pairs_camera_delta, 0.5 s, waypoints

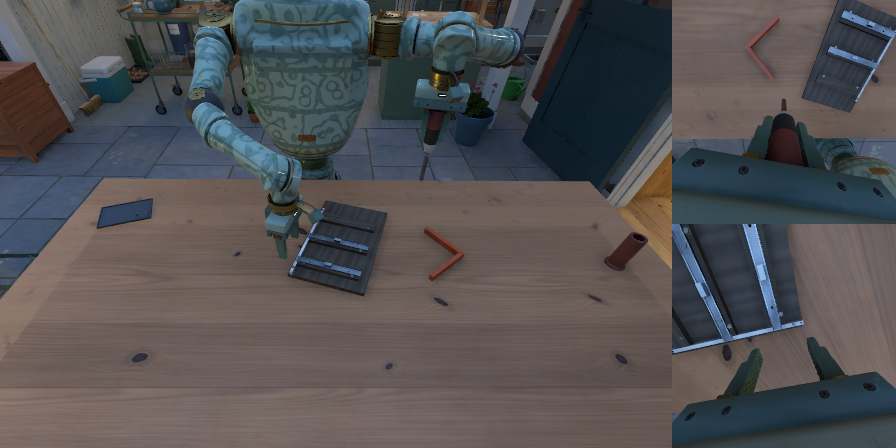R -118 49 819, -2 72 69, -29 66 -69, 63. L 231 -214 791, -1 72 69, -97 -17 16, 32. Base. Camera 690, 1 -72 -69

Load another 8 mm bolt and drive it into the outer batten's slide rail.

R: position x=+1 y=+0 z=+0 rotation rx=+0.0 ry=-0.1 rz=+0.1 | L: position x=+2 y=+0 z=+0 rotation rx=+0.0 ry=-0.1 rz=+0.1 grip=-10 | base forward=-6 left=-24 turn_left=+0.0
